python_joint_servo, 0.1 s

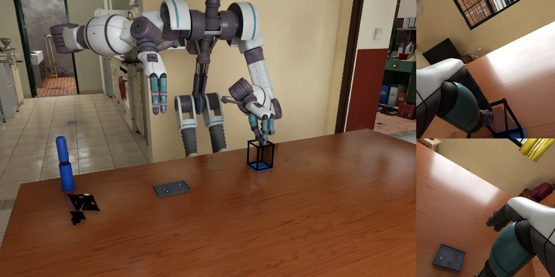R joints 66 80 -46 123 55 -70 53, 625 -422 294, 0 0 -100, 99 -16 0, 119, tips 21 -13 152, 30 130 154, 6 130 155. L joints 38 13 -45 116 -24 -87 59, 653 -20 112, 32 0 -95, -92 -25 -31, 0, tips 22 -48 153, 25 -63 155, 9 -56 78. Torso joints 501. Base. Camera 1623 -660 522, -87 36 -33, 38 92 0
right.servo_j([1.154, 1.397, -0.811, 2.142, 0.965, -1.224, 0.932])
right.gripper.move(0.119)
right.move_thumb(0.021, -0.013, 0.152)
right.move_index(0.030, 0.130, 0.154)
right.move_middle(0.006, 0.130, 0.155)
left.servo_j([0.664, 0.220, -0.786, 2.020, -0.417, -1.525, 1.024])
left.gripper.move(0.000)
left.move_thumb(0.022, -0.048, 0.153)
left.move_index(0.025, -0.063, 0.155)
left.move_middle(0.009, -0.056, 0.078)
torso.move(0.501)
base.move(0.000, 0.000, 0.000)

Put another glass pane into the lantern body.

left.servo_j([0.661, 0.221, -0.786, 2.016, -0.420, -1.519, 1.028])
left.move_thumb(0.025, -0.059, 0.149)
left.move_index(0.028, -0.050, 0.150)
